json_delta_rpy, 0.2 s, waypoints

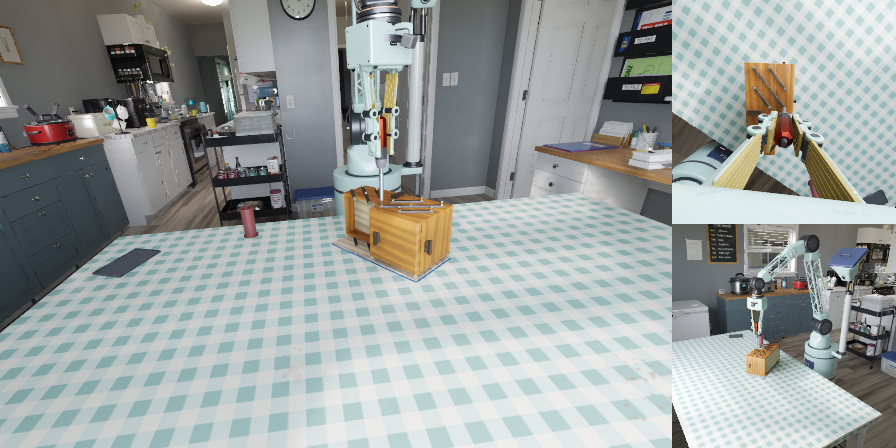R 591 -76 302, 1 0 -100, 50 -86 0, 27. Base. Camera 1327 -249 430, -92 7 -39, 10 99 -6

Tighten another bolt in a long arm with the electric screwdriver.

{"arm": {"position": {"x": 0.0, "y": 0.0, "z": -0.1}, "grip": 0.00}}
